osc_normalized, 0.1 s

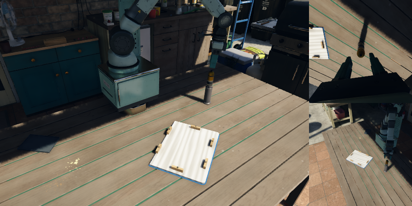R 219 379 245, -5 -5 -100, -69 73 0, 52. Camera 930 -479 697, -69 47 -55, 56 83 1

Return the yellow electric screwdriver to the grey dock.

[0.000, -0.006, 0.013, 0.000, 0.000, 0.000, -0.11]
